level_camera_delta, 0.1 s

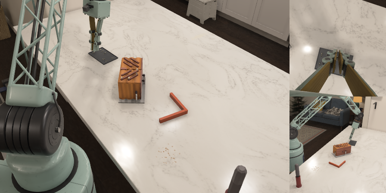R -264 752 1284, -12 97 -22, -74 6 67, 6. Base. Camera 822, 0 65 76, 100 0 0

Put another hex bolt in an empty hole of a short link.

R519470472481484500498 B500500500
